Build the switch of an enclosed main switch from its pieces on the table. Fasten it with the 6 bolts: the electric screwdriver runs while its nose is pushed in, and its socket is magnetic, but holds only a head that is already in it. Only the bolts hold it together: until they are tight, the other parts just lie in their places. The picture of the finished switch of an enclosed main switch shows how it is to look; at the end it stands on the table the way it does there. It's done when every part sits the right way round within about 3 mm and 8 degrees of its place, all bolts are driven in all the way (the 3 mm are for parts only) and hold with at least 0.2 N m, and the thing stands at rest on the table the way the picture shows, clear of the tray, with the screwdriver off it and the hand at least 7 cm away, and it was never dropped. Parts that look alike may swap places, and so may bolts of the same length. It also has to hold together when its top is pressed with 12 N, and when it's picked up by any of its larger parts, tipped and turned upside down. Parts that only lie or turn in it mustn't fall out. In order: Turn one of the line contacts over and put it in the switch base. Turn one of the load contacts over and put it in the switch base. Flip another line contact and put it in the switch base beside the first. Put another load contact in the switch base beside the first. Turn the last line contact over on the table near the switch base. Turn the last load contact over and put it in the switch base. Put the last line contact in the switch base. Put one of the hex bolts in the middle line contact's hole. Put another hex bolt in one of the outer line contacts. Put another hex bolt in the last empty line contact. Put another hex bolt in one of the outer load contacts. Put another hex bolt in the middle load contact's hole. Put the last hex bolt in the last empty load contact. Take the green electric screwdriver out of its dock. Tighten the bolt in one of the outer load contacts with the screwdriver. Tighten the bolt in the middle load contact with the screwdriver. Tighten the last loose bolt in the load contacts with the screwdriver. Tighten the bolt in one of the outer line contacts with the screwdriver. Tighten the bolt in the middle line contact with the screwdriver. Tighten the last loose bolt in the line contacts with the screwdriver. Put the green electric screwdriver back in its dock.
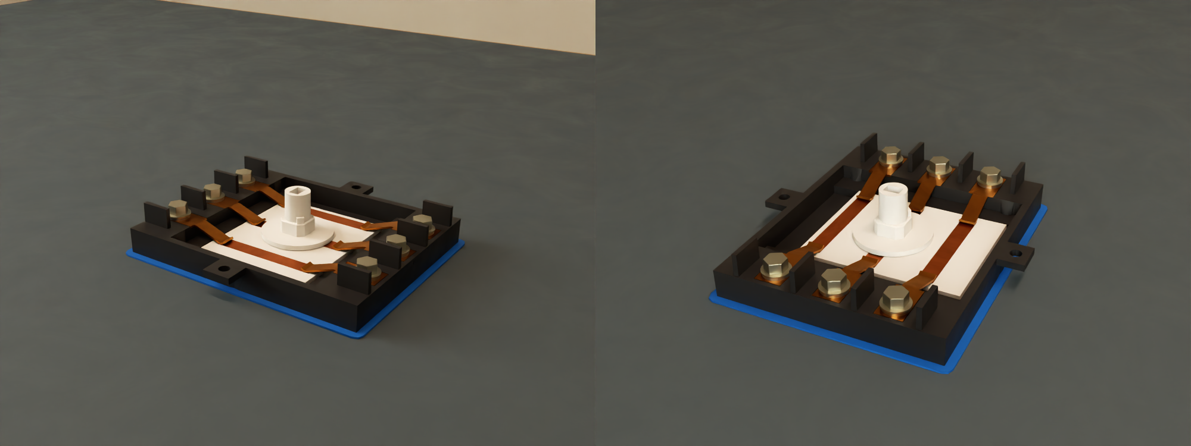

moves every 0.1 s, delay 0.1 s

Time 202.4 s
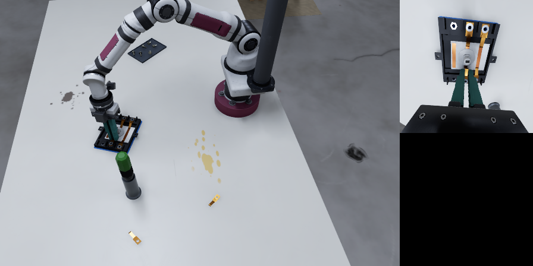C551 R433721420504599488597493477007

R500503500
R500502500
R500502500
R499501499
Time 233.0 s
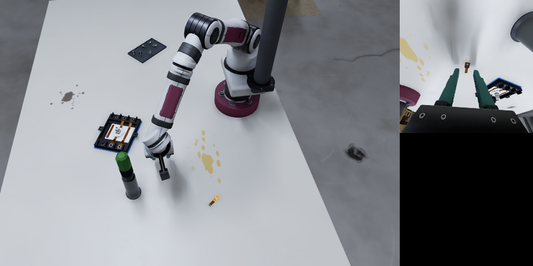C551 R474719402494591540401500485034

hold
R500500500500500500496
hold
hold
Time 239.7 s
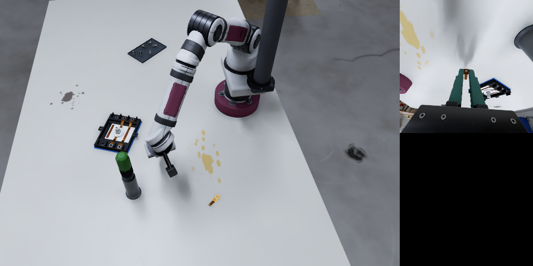C551 R474713403488589544411509456013

R501487503511470491500
R501489504512470491500
R502490504513470490500
R502491503514471490500
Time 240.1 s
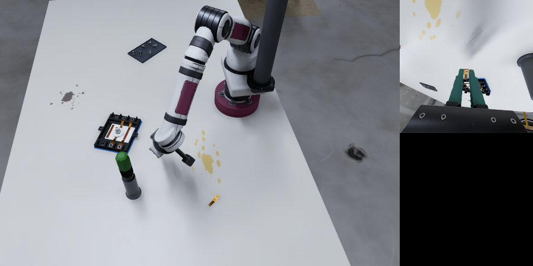C551 R474708404478584550441529425013

R502492503514472489500
R502493503515473489500
R501494503516473489500
R501495504517473489500
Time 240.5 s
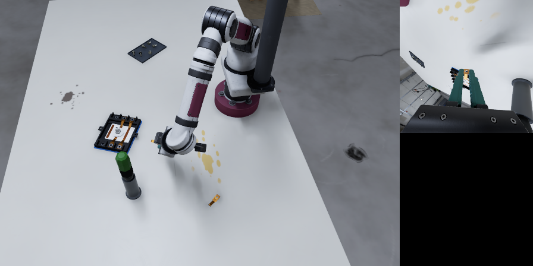C551 R475704405468577556482553417013

R501496503518474488500
R501497503518475488500
R502498503519476488500
R502499503520476488500
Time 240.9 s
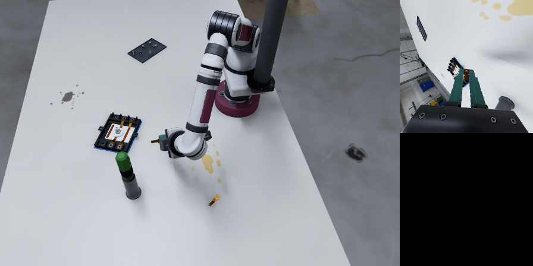C551 R476703406459568560523572434013

R502500503521477488500
R501501503522478488500
R501502503522479488500
R501503503523479487500
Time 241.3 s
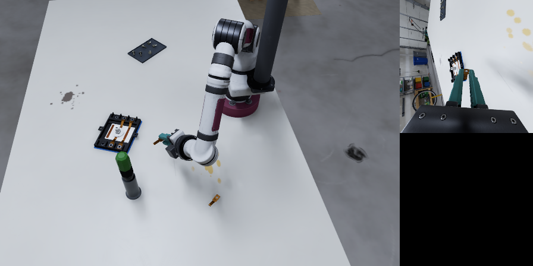C551 R476703408450559564551580467013

R501503503523479487500
R501504503524481488500
R501505503525482488500
R501506503525482488500
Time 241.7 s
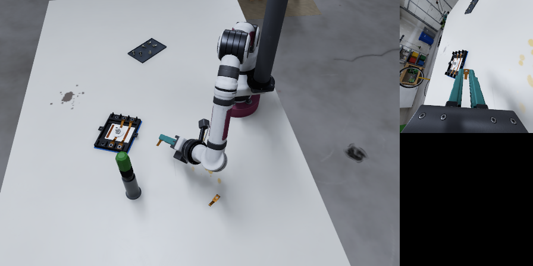C551 R477705409439545565570569518013

R501507503526483488500
R501508503527484488500
R502509503527485488500
R501511503527485488500
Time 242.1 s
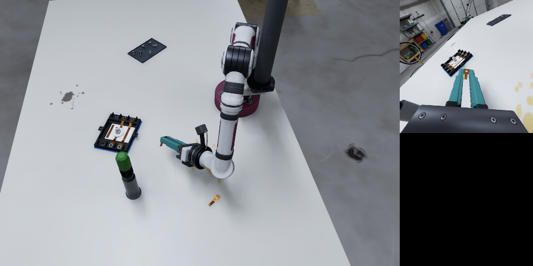C551 R478708411430532564571541558013

R501514503526487488500
R501515502522490491500
R500516501516493494500
R500513500509495496500
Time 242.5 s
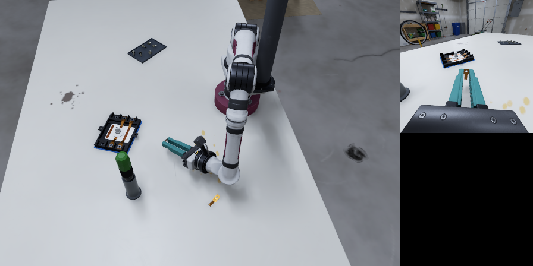C551 R478713412423521561563509577013

R501508500
hold
hold
hold
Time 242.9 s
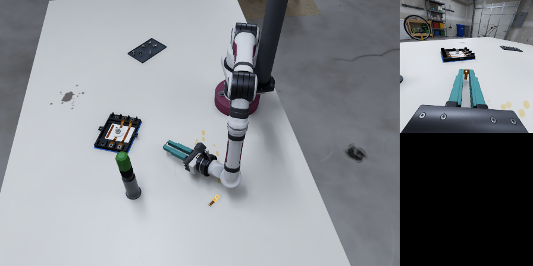C551 R478717412421519559560500580013

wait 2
R500501500500500500507
hold
R500502500
R500503500
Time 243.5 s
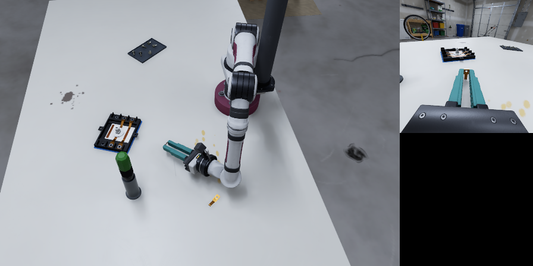C551 R478717412421519559560500580013

hold
R502503499
R503503498500500499500
R504503497499500497507
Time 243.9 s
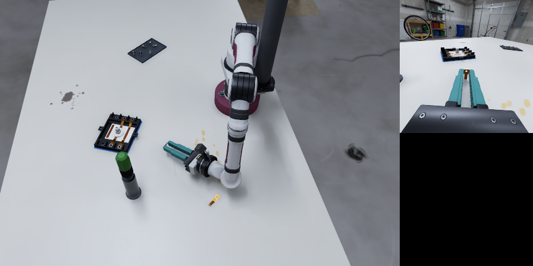C551 R479718412421519559560500580013

R504503497496500495500
R503504497494500493500
R503503497493500490500
R504503497491500486500
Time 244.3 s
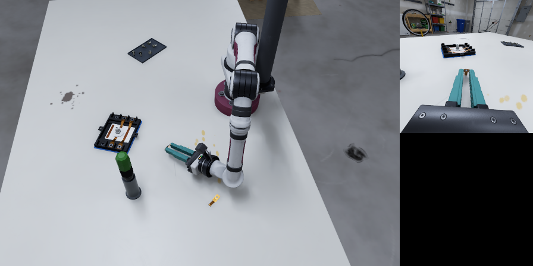C551 R481719411423529557560500580013

R504503497488501484500
R504503497488501483500
R504503497488500484500
R504503497488500484500
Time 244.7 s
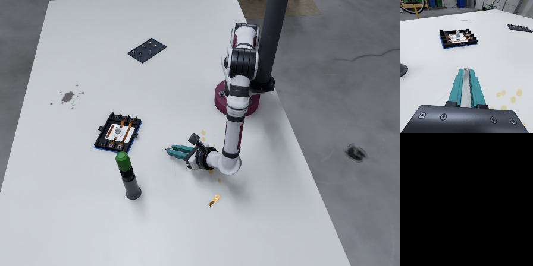C551 R482720409431551552560500580014

R504503497488500483500
R503504497488500483497
R503504498488501483500
R499498501504500506500
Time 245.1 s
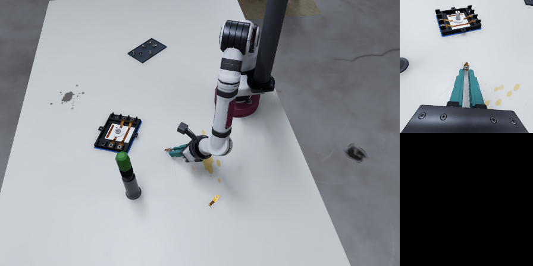C551 R484722408449577538560500580010

R498496501509500513497
hold
hold
hold
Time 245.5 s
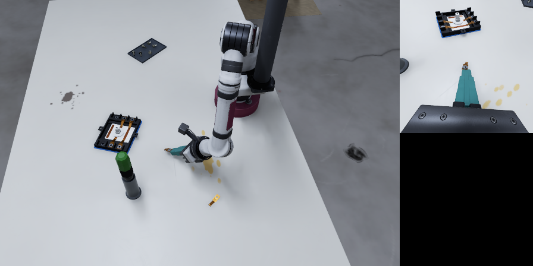C551 R484722408443570542560500580000

hold
hold
hold
hold
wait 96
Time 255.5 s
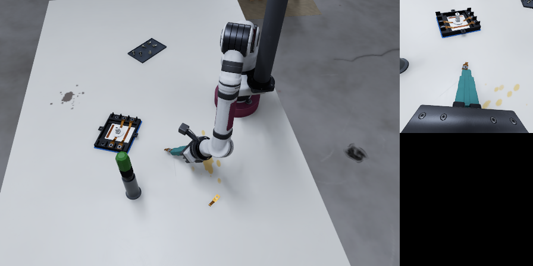C551 R484722408443570543560500580000

hold
hold
hold
hold
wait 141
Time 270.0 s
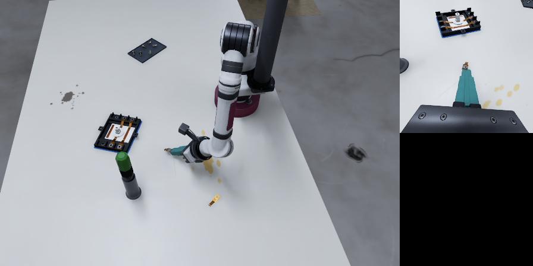C551 R484722408443570543560500580000

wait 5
R500498501
R501495499499500500500
R502491497497500501506
R506490492491502504500
R512492487483505506508
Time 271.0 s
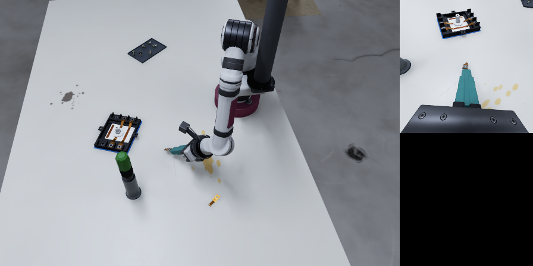C551 R485719407442571540560504580000

R516495482477508506500
R519498479473511505503
R520500478471513504500
R520501477470514501504
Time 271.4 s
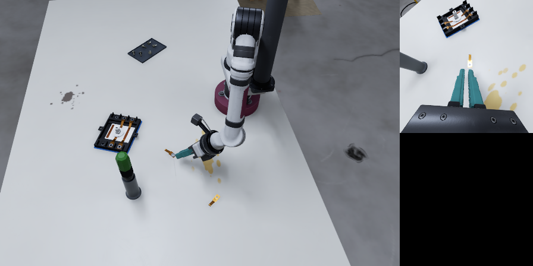C551 R492717399439576522568536564008

R520501477470516498500
R520501478470518496500
R520500478472519493500
R520500478473519491505
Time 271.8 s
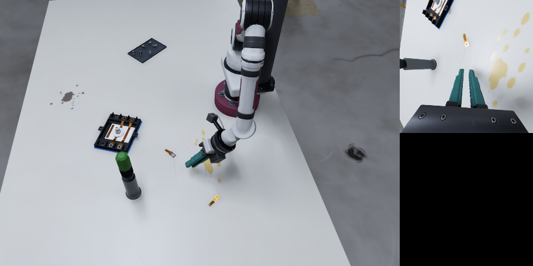C551 R499717390443582504579554530012

R520501479474520490500
R520501478475521488503
R519501478476522486500
R519500478478522485503
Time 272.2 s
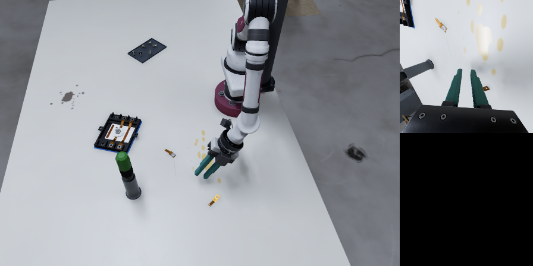C551 R507717381453587487588545485020

R519500479480522484500
R518501479482523483500
R515503482485519484500
R511505487489514488500
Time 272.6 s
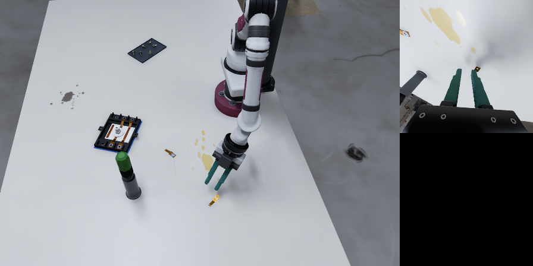C551 R516717371468591473581512443023

R507505493494509492500
R503504497497504496504
R500502499
hold
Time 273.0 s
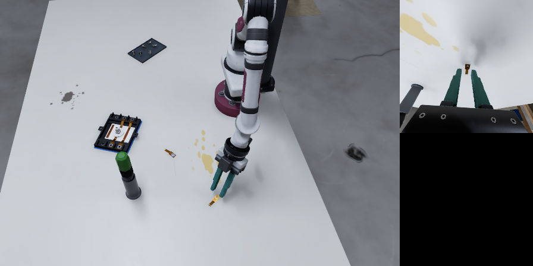C551 R519719368473591469575500434027

R500500499500500500497
hold
R500500500
hold
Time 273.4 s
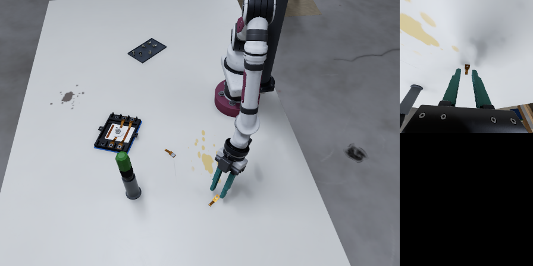C551 R519719368473591469575500434024

hold
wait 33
R500501500
R500502499500500500503
R500506498
